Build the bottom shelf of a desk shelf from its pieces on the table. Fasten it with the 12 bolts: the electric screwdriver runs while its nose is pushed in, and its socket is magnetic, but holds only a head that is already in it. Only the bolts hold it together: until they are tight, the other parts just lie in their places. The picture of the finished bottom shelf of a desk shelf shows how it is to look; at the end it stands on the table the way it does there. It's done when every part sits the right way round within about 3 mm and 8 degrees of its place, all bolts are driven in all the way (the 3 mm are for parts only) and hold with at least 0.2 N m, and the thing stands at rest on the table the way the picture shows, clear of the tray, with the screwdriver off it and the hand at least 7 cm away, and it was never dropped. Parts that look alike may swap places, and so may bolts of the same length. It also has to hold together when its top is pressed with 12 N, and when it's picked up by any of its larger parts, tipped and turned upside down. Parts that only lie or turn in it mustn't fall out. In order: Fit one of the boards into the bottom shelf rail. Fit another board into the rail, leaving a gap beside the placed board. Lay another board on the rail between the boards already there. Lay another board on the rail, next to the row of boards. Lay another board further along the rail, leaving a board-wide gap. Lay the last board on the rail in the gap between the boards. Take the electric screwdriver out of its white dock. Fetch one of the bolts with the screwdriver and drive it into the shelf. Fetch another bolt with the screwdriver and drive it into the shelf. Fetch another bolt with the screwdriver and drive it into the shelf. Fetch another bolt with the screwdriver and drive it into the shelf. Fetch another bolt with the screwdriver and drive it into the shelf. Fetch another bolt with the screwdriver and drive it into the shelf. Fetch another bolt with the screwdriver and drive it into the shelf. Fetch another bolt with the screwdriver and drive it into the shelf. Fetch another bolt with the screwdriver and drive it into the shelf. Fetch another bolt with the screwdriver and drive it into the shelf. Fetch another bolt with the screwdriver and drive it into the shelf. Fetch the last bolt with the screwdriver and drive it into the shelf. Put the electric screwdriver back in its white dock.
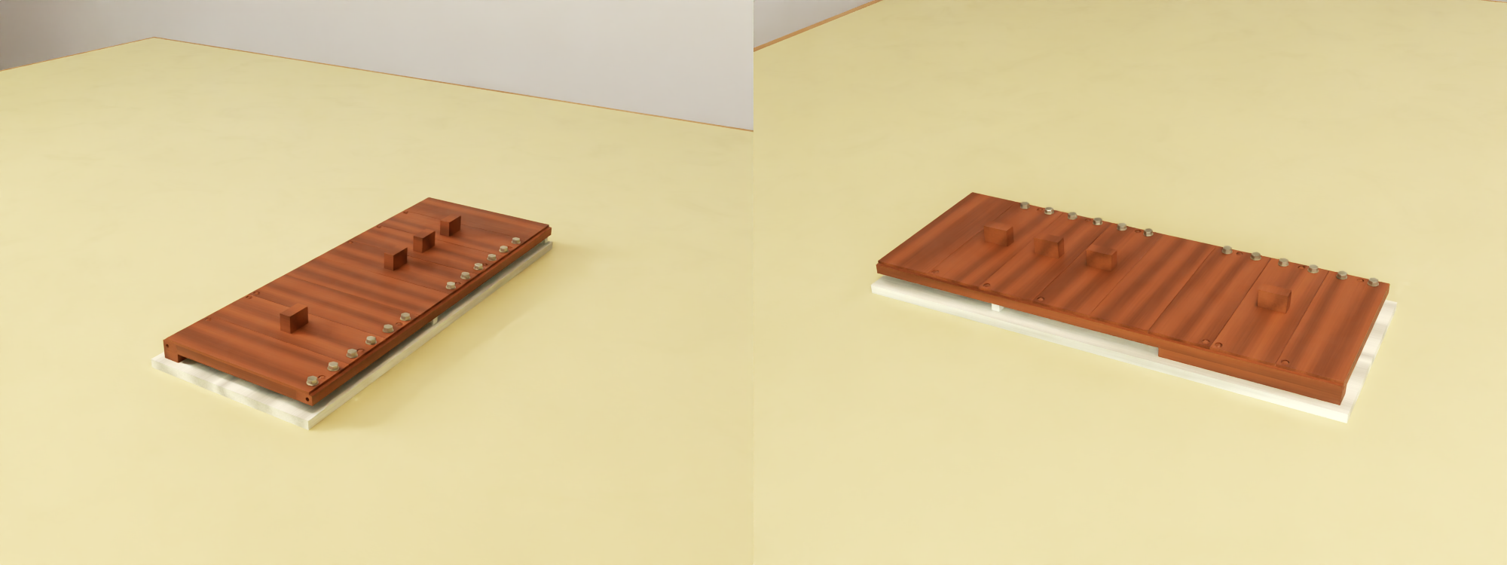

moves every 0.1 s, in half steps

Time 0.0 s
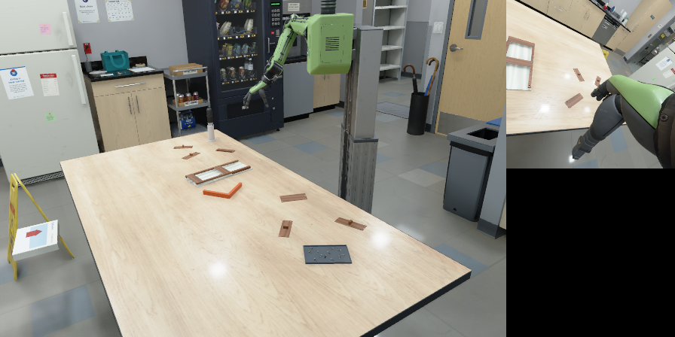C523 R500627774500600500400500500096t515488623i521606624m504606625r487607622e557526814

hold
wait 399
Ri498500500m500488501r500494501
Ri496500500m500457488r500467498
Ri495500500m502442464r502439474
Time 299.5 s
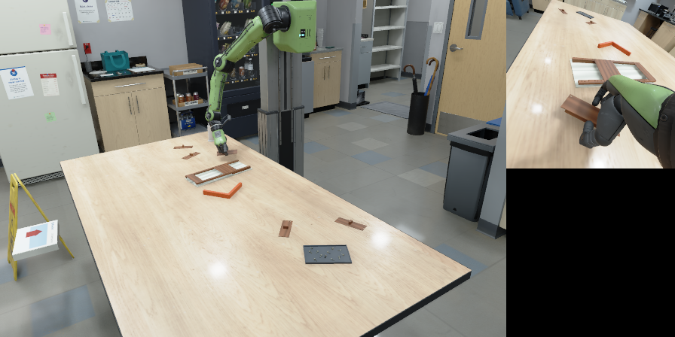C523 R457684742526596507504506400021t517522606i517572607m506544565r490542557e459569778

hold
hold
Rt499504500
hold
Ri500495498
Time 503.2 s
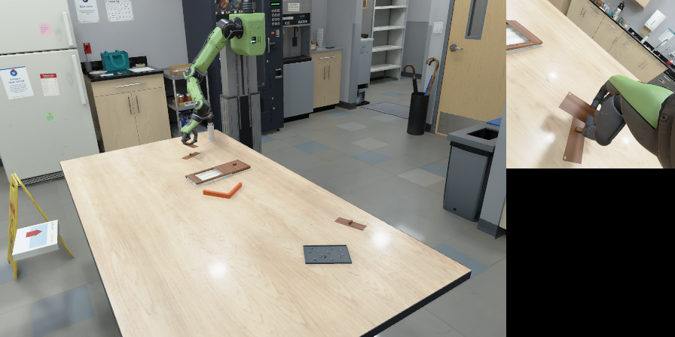C523 R406674754496600495426493433005t517533606i518562607m507545563r490543556e408594837

R514486482500516500500
hold
hold
hold
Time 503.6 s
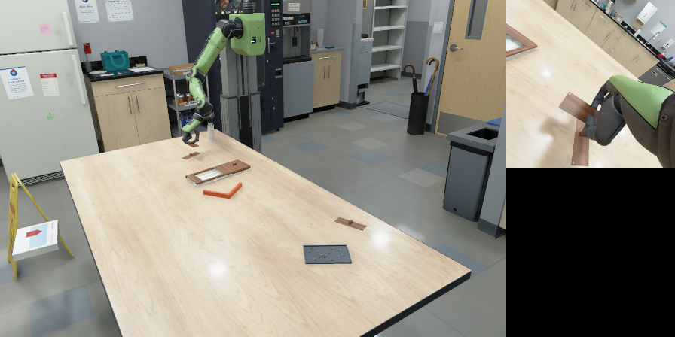C523 R408672751496600495420494440005t517533606i518562607m507545563r490543556e410595834

hold
hold
hold
B501500500
B507500500
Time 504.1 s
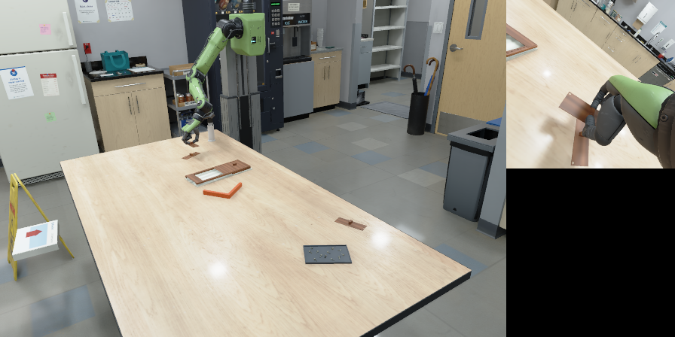C523 R408671751496600495420494440005t517533606i518562607m507545563r490543556e410595834

B518500500
B530500500
B541500500
B551500500
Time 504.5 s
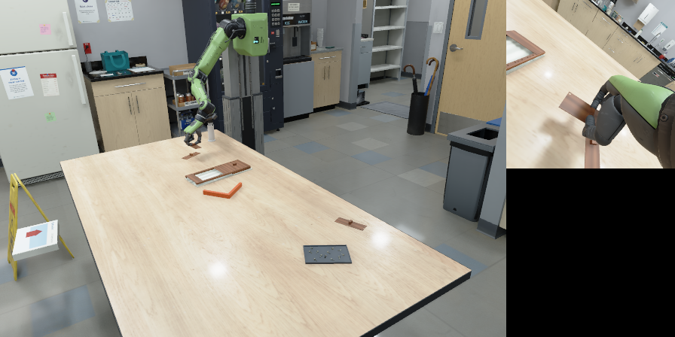C523 R413671742496600495420494440005t517533606i518562607m507545563r490543556e416595825

R503500498501502502500 B559500500
R502500499 B564500500
B567500500
B568500499
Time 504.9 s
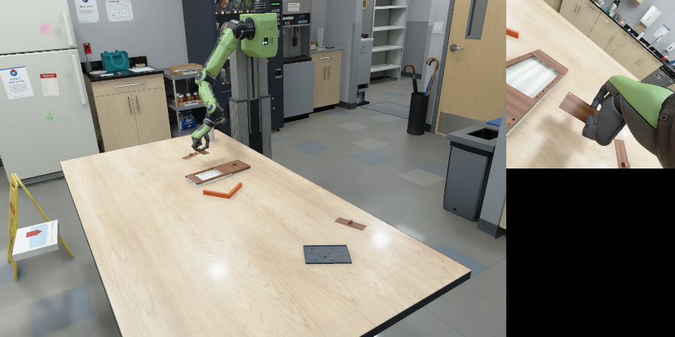C523 R427671719496600496420494440005t517533606i518562607m507545563r490543556e430595802

B566500499
B562500500
B555500500
B547500500
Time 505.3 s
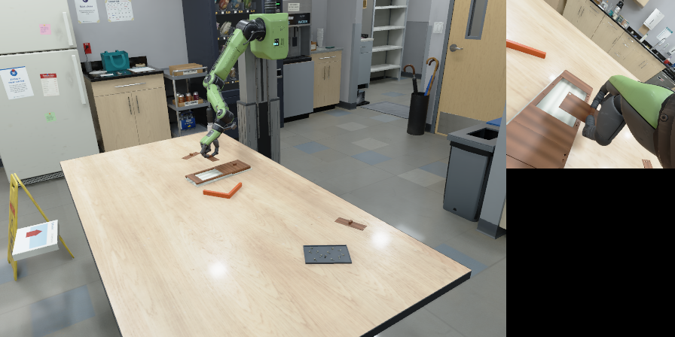C523 R439672698495600496420494440005t517533606i518562607m507545563r490543556e443595779

B537500500
B526500500
B513500500
hold
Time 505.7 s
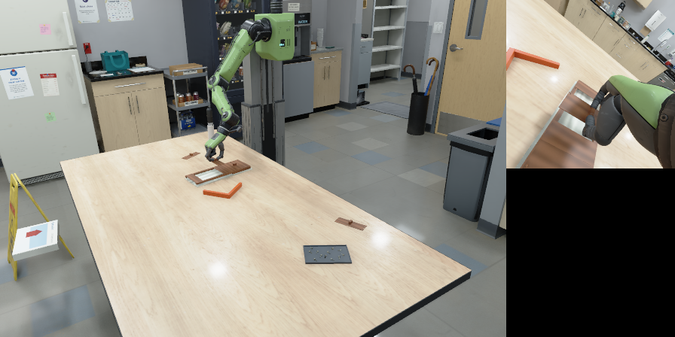C523 R447672686495600496420494440005t517533606i518562607m507545563r490543556e449595769

hold
hold
hold
hold
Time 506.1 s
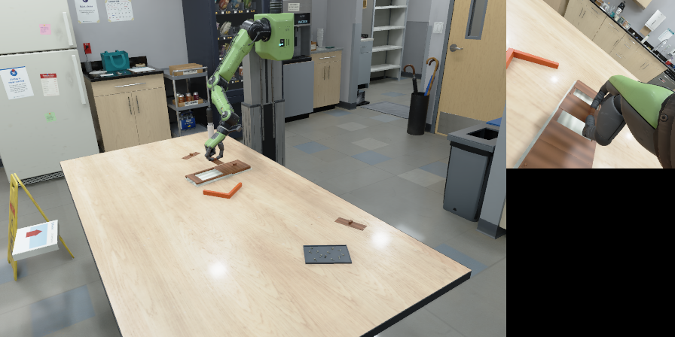C523 R446671687496600496420494440005t517533606i518562607m507545563r490543556e449595769

hold
hold
hold
hold
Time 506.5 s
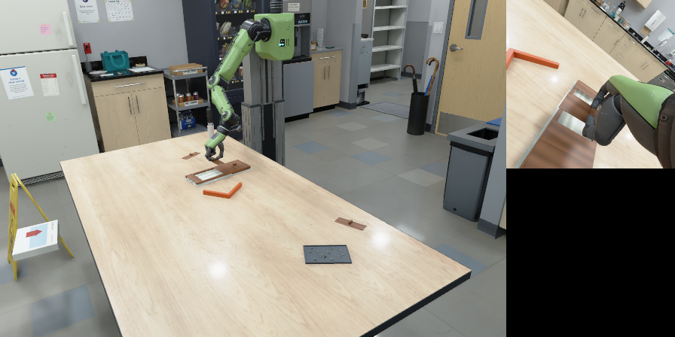C523 R446671687496600496420494440005t517533606i518562607m507545563r490543556e449595769

hold
R500500500500500500500
hold
hold
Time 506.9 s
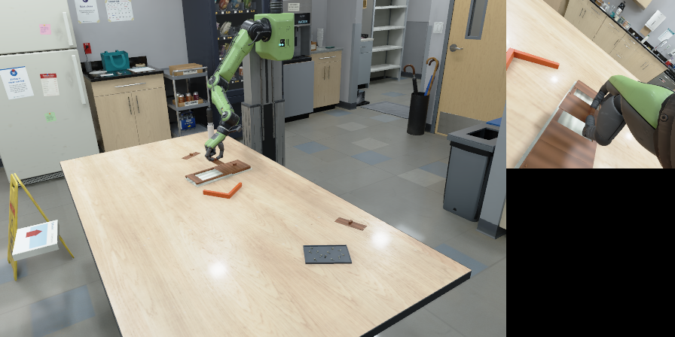C523 R446671687496600496420494440005t517533606i518562607m507545563r490543556e449595769

R500502500
R500510500502500499500
R501520502t501507497
R501524502502498496500
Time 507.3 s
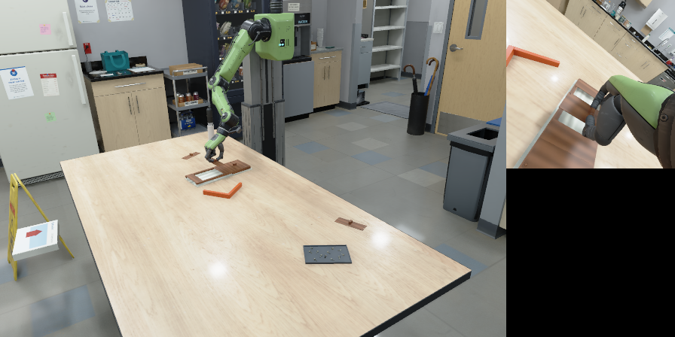C523 R446674687496600497420495440005t517533606i518562607m507545563r490543556e450596769

R501522502
R500514500
hold
R500500500
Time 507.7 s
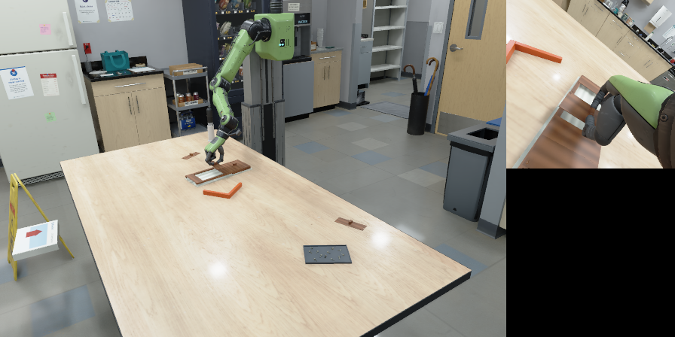C523 R446677687498600497420497440005t518533606i518562607m507545563r490543556e452597769

hold
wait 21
Rt500507497
hold
hold
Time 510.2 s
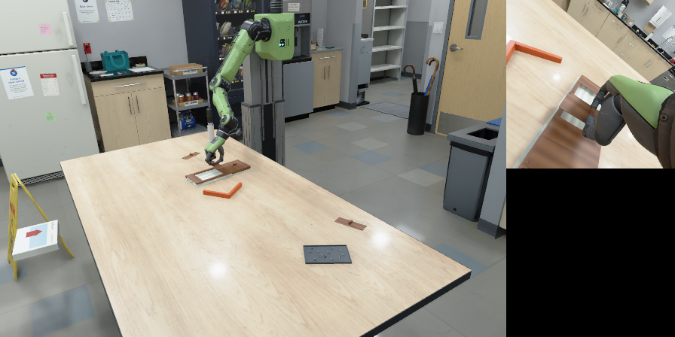C523 R446677687498600497420497440005t517533606i518562607m507545563r490543556e452597769

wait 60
R500502500500500500500t501506498
R496512501502500499500i501493496
R494526502503498498500t500505498i501494497
R494530502
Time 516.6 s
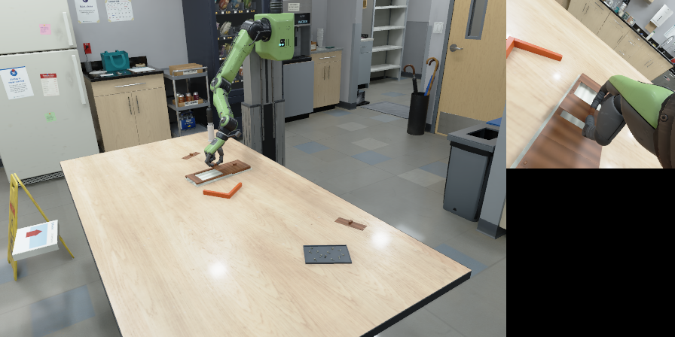C523 R445680687498600498421498439005t518533606i518561607m507545563r490543556e453597768

R498528501503498498500t500504498
R500520500
R500514500i501495497
R498506501500500500500t500504499
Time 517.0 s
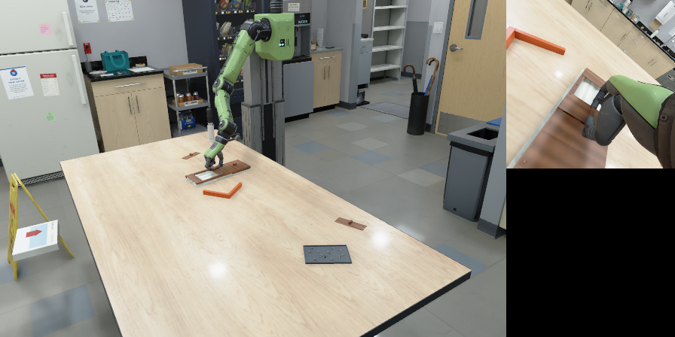C523 R445684687500600500421500439005t517533606i518561607m507545563r490543556e456599767

hold
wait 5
R500500500
hold
hold
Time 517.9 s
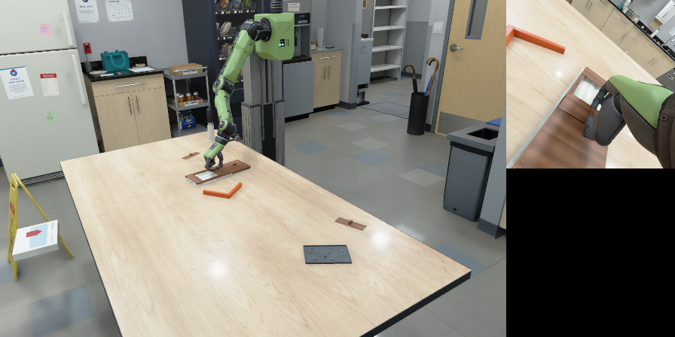C523 R445685687500600500421500439006t517532606i518561607m507545563r490543556e456599767

R502500499i501496498
hold
hold
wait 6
Rt501504498
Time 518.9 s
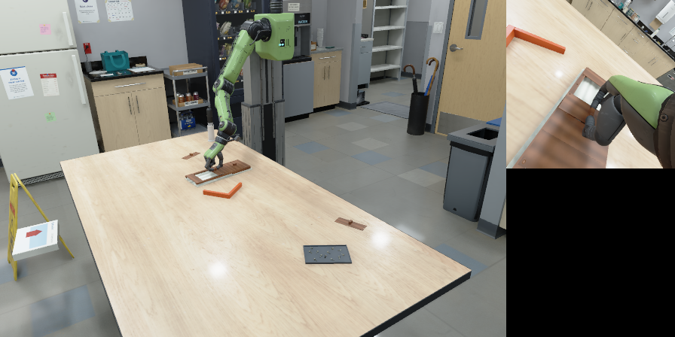C523 R445685687500600500421500439006t517532606i518561607m507545563r490543556e457599766

hold
hold
hold
Rt500504499
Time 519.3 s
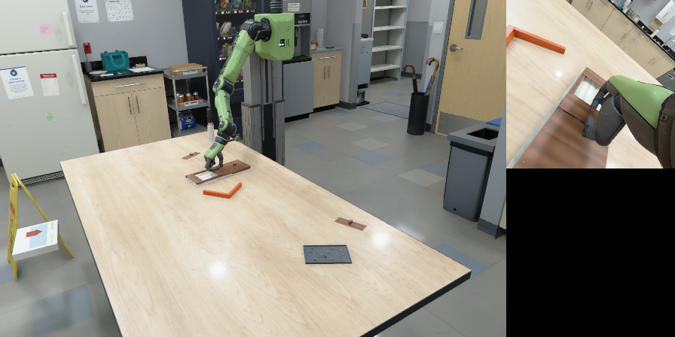C523 R445685687500600500421500439006t518533606i518561607m507545563r490543556e457599766

hold
hold
hold
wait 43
R500502500500502500500
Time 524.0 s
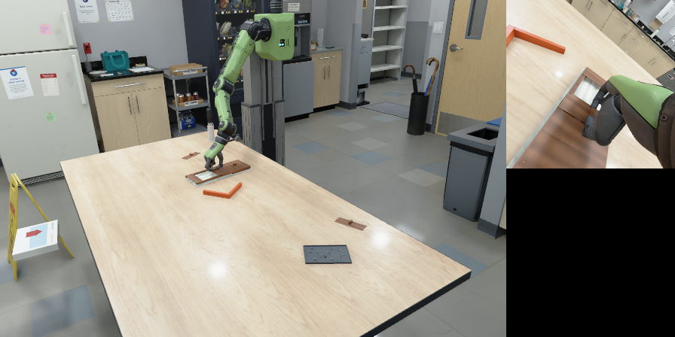C523 R445685687500600500421500439006t518533606i518561607m507545563r490543556e457599766

R498504501502504499500t501505498
R497506500502504499500
R499506498
R500504500
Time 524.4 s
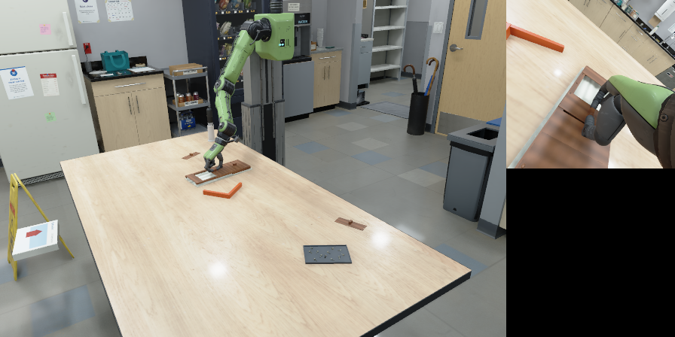C523 R445686687501600501420501440005t518533606i518561607m507545563r490543556e458599765

hold
hold
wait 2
R499500498
R500502497
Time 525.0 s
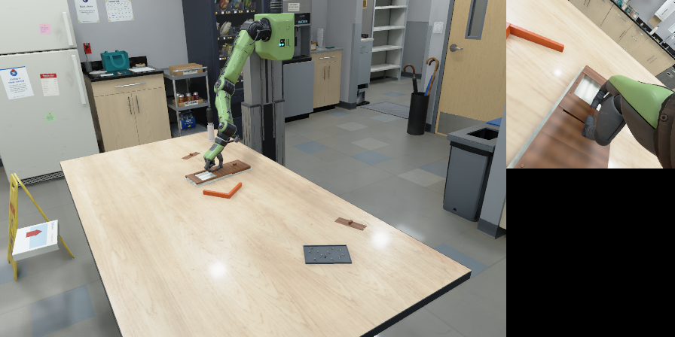C523 R445686687501600501420501440005t518533606i518561607m507545563r490543556e458599765

R502502499
hold
R503500500
hold
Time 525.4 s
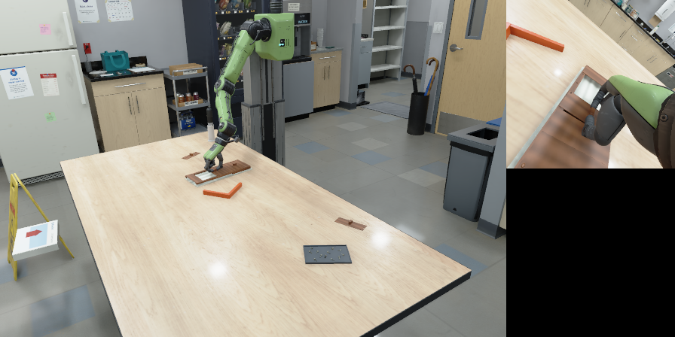C523 R445686687501600501420501440005t518533606i518562607m507545563r490543556e458599765

R501502502t500504499
R500502503
R498502501
hold
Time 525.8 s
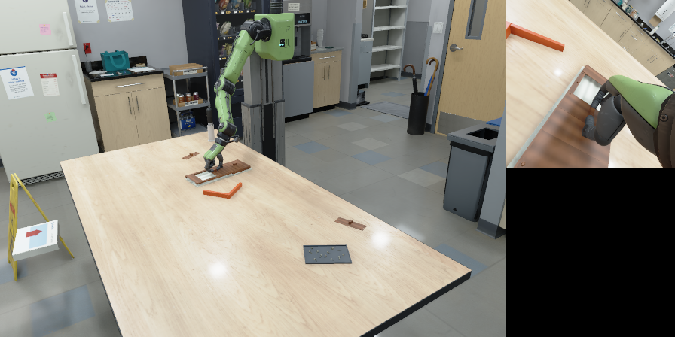C523 R445686687501600501420501440006t518532606i518561607m507545563r490543556e458599765

hold
R500500500
hold
hold
hold
hold
hold
hold
hold
hold
hold
Ri500496499
hold
hold
R500502500t501505498
hold
hold
Rt500505498
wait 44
Ri501496498
hold
hold
hold
hold
hold
hold
hold
hold
hold
hold
hold
hold
Rt500503499i500497499
Rt500501500i500499500
Rt500499500i500501500
R500500500t500497500i500503500
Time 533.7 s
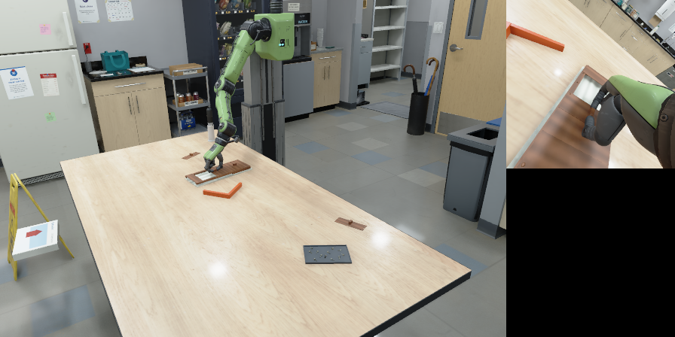C523 R445686687501600501420501440007t518532607i518562607m507545563r490543556e458599765

Rt500496501i500504500
hold
Rt500499499m500499505r500498504
Rt500500499m500500506r500499505
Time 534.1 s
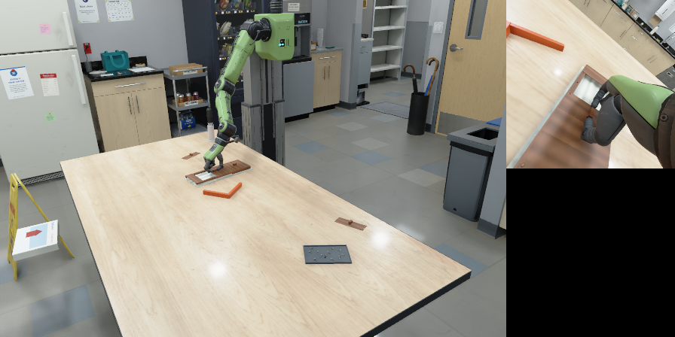C523 R445686687501600501420501440012t518528607i518566607m507544564r490542556e458599765

Rt499498499i499502500m500500506r500500506
Rm500500506r500499506
Rm500499505
R500494500r500499503
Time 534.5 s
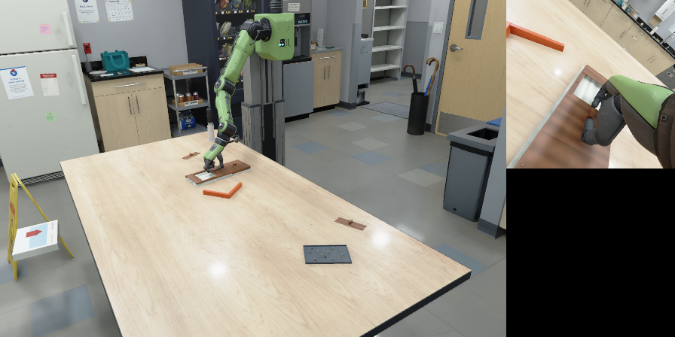C523 R445686687501600501420501440014t517526606i517567607m507544572r490541564e458599765

R500490500501500502500m500500502
R500486500500502503500r500500501
R500482500
R500478500500500503500
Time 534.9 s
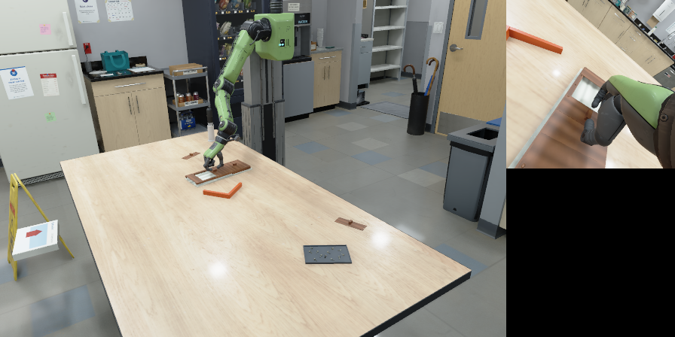C523 R445683687499600500419500441015t517526606i517568607m507544574r490541566e456598766

R500476500501500504500
hold
hold
R503500500
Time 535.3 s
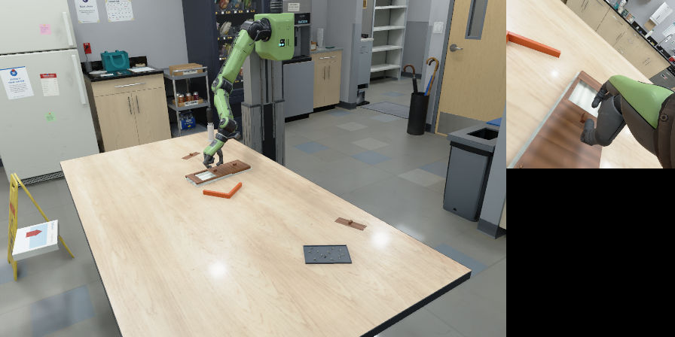C523 R444680687497600501419498441015t517526606i517568607m507544574r490541566e455598767

hold
hold
hold
hold
R500500500
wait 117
Rt501503500i500497500
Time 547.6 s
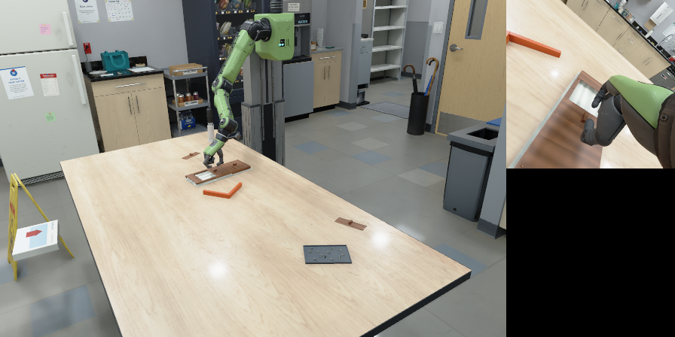C523 R445680687497600501419498441015t517526606i517568607m507544574r490541566e455598767

R499500506497494500500t500502500i500499500
R498500514497486500500t501504499i501497499m500500497r500500498
R498500527496476501500t501504499i501496499r500500497
R500498533496470501500m500500497r500500497
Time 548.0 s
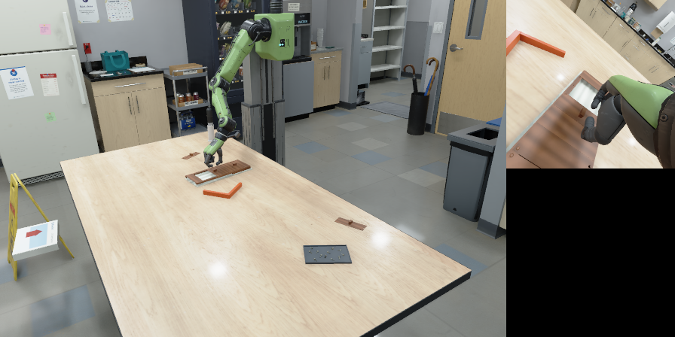C523 R444680691497600498427497432008t518531605i518563607m507544572r490541563e451597771

R501496537497468500500t500503499i500497499m500500497r500500497
R502496539497468500500t500503499i500498499m500500497r500500497
R504496540500468500500i500498500m500500497r500500497
R505494542500466500500t500497502i500502502m500499504r500500505
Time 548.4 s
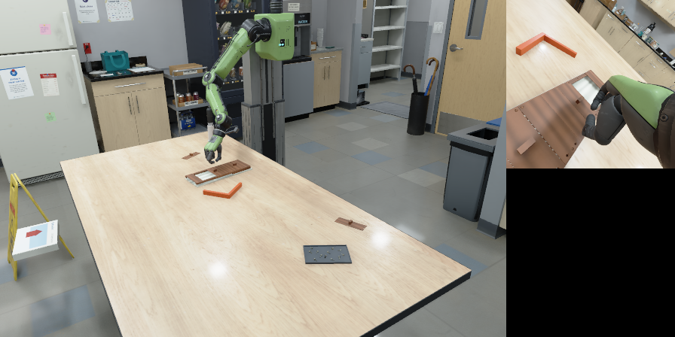C523 R445679699498600497445496416003t518534604i518561606m507544568r490541560e442592779

R506492544502466499500m500498504
R507490545502468499500m500500505r500500505
R510490545503468498500
R511488547503468498500
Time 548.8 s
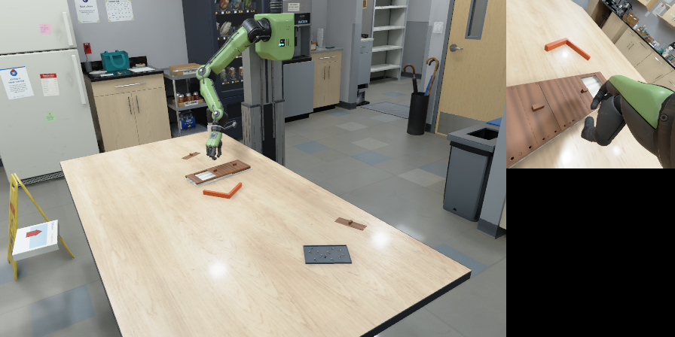C523 R446677708499600497467497406008t518530607i518563608m507543574r490540566e433584785

R509490541503472498500
R507492532504480499500
R505494519503488500500
hold
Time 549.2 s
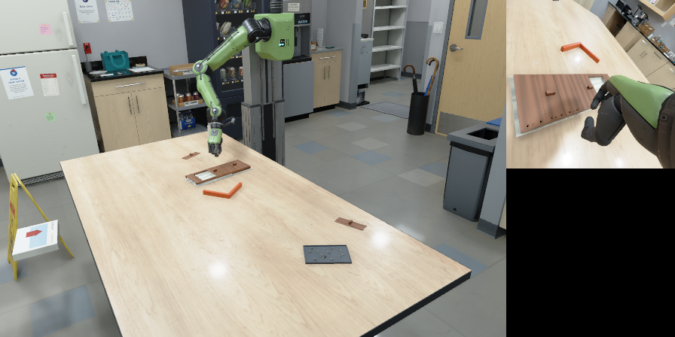C523 R448675713500600499480499402008t518530607i518563608m507543574r490540566e428579787

hold
hold
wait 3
R498500501 B500500497
R491500505502502499500 B500500487
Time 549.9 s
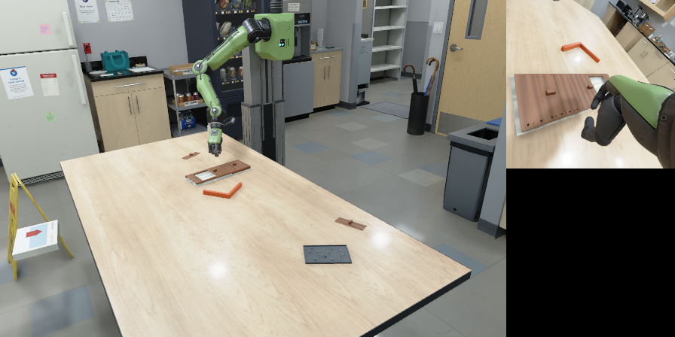C523 R447675713500600500479500402008t518530607i518563608m507543574r490540566e428578788

R475500514502506499500 B500500471
R457500526504510499500 B500500454
R449502535504514499500 B500500441
R451502535504514499500 B500500433
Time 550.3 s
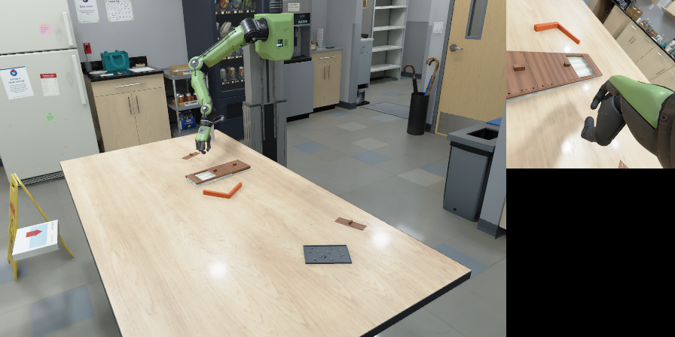C523 R427675729501600502462502408008t518530607i518563608m507543574r490540566e420574800

R463502531504512499500 B500500428
R477500523 B500500428
B500500432
R503500498 B500500439
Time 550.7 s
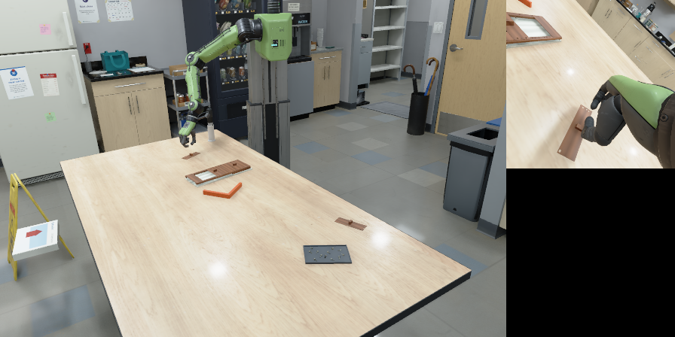C523 R403676757502600504439505421008t518530607i518563608m507543574r490540566e414570823

R513500485498496501500 B500500451
R522498470497492502500 B500500466
R530496457497488502500 B500500482
R534498449495488504500
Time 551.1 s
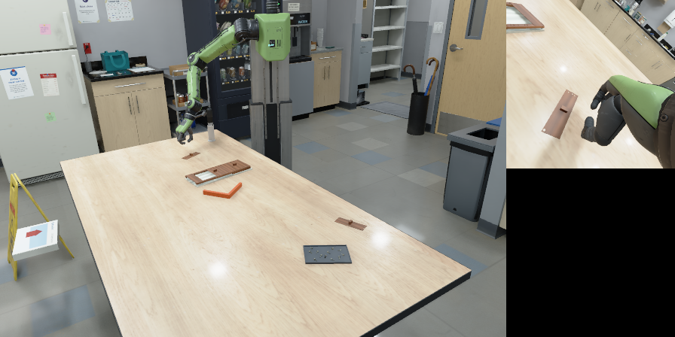C523 R399675765501600502434502424008t518530607i518563608m507543574r490540566e415573834

R533498451495488504500
R526498465497490502500
R515500481
R507500492
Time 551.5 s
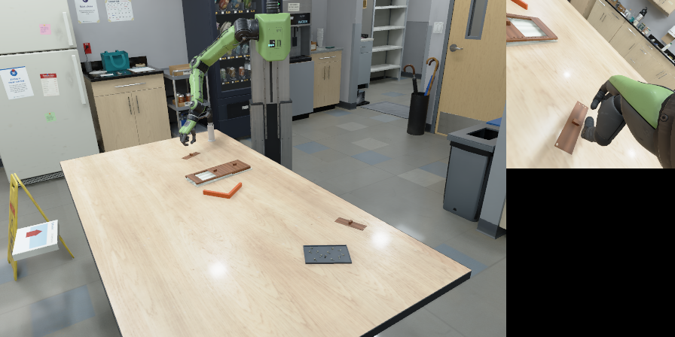C523 R404675758500600500440500420008t518530607i518563608m507543574r490540566e418578833

hold
hold
hold
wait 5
R500502500
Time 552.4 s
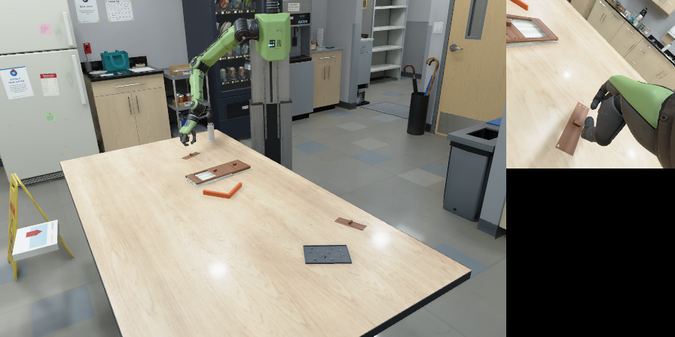C523 R404675757500600500440499420008t518530607i518563608m507543574r490540566e418578833

R500510500
R500520500
R500524500
R500522500
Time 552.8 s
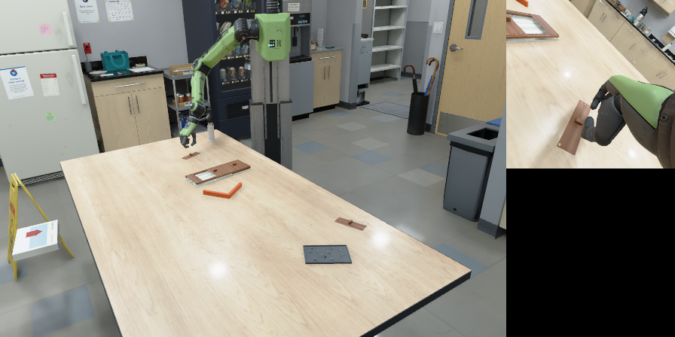C523 R404679757500600500440500420008t518530607i518563608m507543574r490540566e421582833

R502514499
hold
hold
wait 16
R500508500
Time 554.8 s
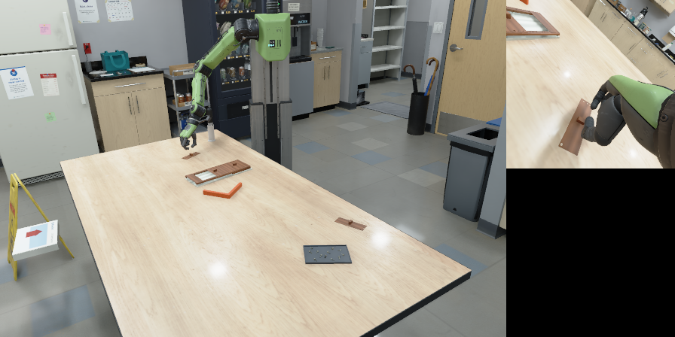C523 R404681757500600500440500420008t518530607i518563608m507543574r490540566e422584833

R498530501500498500500
R500546503
R500540500
R500528500499500498500
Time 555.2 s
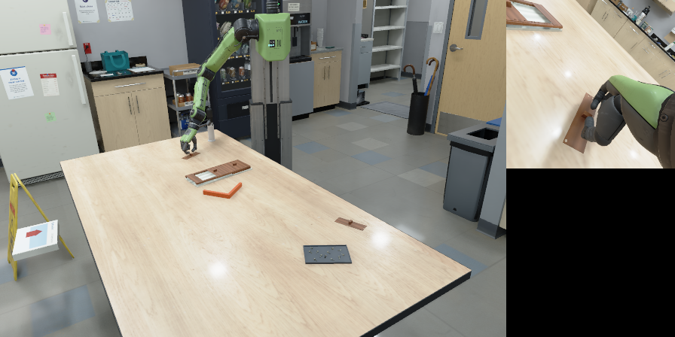C523 R404688758500600500440500420008t518530607i518563608m507543574r490540566e427590831

R500516500
R500510500
R500508500
R500506500
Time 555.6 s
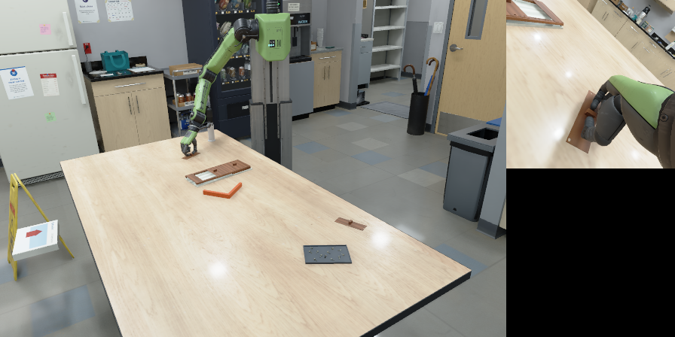C523 R404691758501600499440500420008t518530607i518563608m507543574r490540566e429592830

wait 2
R500500500t500502500i500498500
Rt500502499i500499499
Rt500504498i500496498m500500499r500500499
Rt501507497i501494497m500500497r500500497
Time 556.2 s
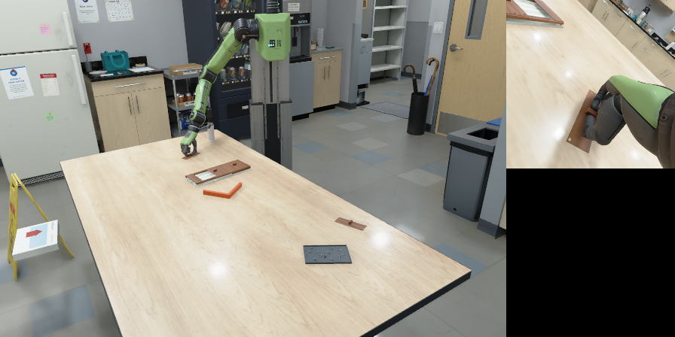C523 R404691758500600499440500420004t518533605i518561606m507543573r490540565e430592830

Rt501507497i501494497
Ri501495498m500500497r500500497
Rt500504499m500500497r500500497
Rm500500497
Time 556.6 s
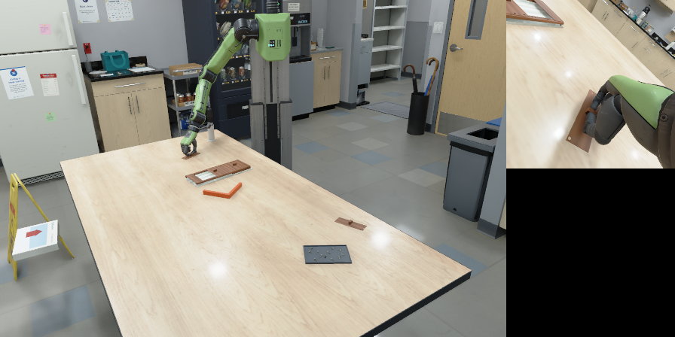C523 R404691758500600499440500420000t519538604i519557605m507543569r490540561e430592830

Rt500504499i501496499m500500497r500500497
Rt500504499i501495499m500500497
Rt500505498m500500497r500501497
Ri501494498m500500497
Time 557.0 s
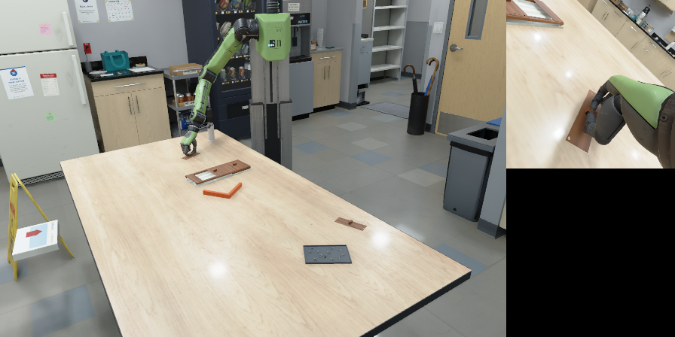C523 R404691758500600499440500420000t519538605i519557606m507544565r490541558e429592830

Rt500506498r500501498
R500500500m500501498r500501498
R501496502i500494497
R501492502t500506497m500501499r500501499
